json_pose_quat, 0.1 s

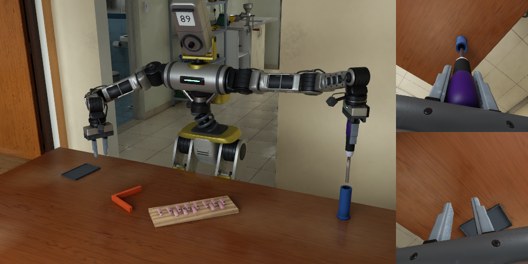R 430 -270 132, 0 0 -100, 86 -50 0, 30. L 312 698 297, 0 -1 -100, -91 -41 0, 34. Base. Camera 1817 891 829, -84 -43 -33, -45 89 -2
{"right": {"position": [0.430, -0.270, 0.132], "rotation": [0.002, -0.867, -0.499, 0.000], "gripper": 0.030}, "left": {"position": [0.312, 0.698, 0.297], "rotation": [0.004, 0.841, -0.541, 0.004], "gripper": 0.034}, "base": [0.000, 0.000, 0.000]}

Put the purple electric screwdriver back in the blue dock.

{"right": {"position": [0.429, -0.270, 0.132]}, "left": {"position": [0.312, 0.698, 0.277], "gripper": 0.024}}
